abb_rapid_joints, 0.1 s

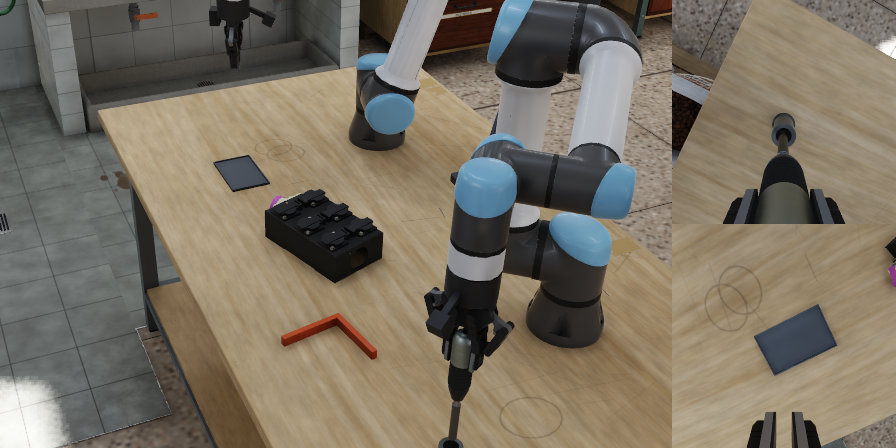R joints -18 -17 112 95 90 9, 451 -404 1058, 1 0 -100, 44 90 1, 10. L joints -48 -1 99 99 89 -20, 485 692 1056, 2 1 -100, 47 -88 0, 34. Camera 1084 1538 1946, -35 -76 -55, -91 41 2
T_ROB_R: MoveAbsJ [-17.7,-17.2,111.6,94.7,90.0,8.6], vmax, fine, tool0;
T_ROB_R: g_MoveTo 10.0;
T_ROB_L: MoveAbsJ [-48.3,-0.9,98.8,98.9,89.4,-20.4], vmax, fine, tool0;
T_ROB_L: g_MoveTo 33.6;

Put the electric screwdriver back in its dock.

T_ROB_L: MoveAbsJ [-48.3,-0.6,100.6,101.0,89.4,-20.4], vmax, fine, tool0;
T_ROB_L: g_MoveTo 24.1;
